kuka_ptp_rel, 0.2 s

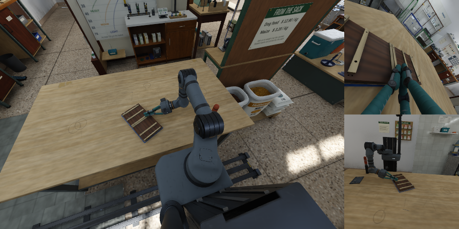R joints 28 -26 76 106 70 87 -118, 544 198 46, 11 95 -29, 3 29 96, 4. Torso joints 716. Base. Camera 8 148 778, 54 -16 -83, -29 -96 0

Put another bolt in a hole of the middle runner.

PTP_REL {A1 -0.08, A2 0.11, A3 0.80, A4 -0.65, A5 0.00, A6 0.02, A7 -0.16}
GRIP(0.4)
